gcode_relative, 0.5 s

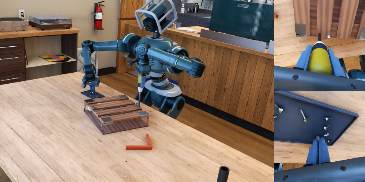R 342 -260 18, -38 -27 -88, 57 -82 1, 2. L 358 227 224, -1 1 -100, -41 -91 -1, 35. Base. Camera 1506 1363 803, -65 -66 -36, -73 68 8

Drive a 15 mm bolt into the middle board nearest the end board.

T1 G91 G1 X0.0 Y0.0 Z0.0 A0.0 B0.0 C0.0 S0.0
T2 G91 G1 X0.9 Y-0.2 Z-6.6 A0.0 B0.0 C0.0 S0.0
